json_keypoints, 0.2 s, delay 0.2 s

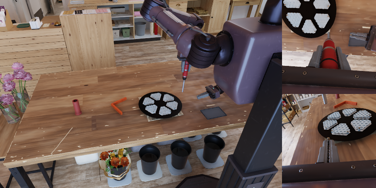R 440 -21 873, 0 96 -30, 99 -4 -15, 2. L 453 97 1087, 0 1 -100, 0 -100 -1, 29. Base. Camera -520 563 1644, 80 -16 -58, -20 -98 -1
{"right": {"points": [440.5, -135.4, 908.3, 429.7, -20.3, 874.3, 451.1, -21.3, 871.1]}, "left": {"points": [453.1, 96.6, 1206.6, 453.2, 72.7, 1086.5, 453.2, 121.9, 1086.8]}, "base": [0.0, 0.0, 0.000]}

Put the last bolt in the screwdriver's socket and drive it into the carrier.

{"right": {"points": [450.8, -133.6, 897.6, 441.0, -14.5, 882.4, 461.5, -14.6, 882.3]}, "left": {"points": [452.8, 96.8, 1207.4, 452.9, 87.3, 1087.4, 452.9, 107.6, 1087.5]}}
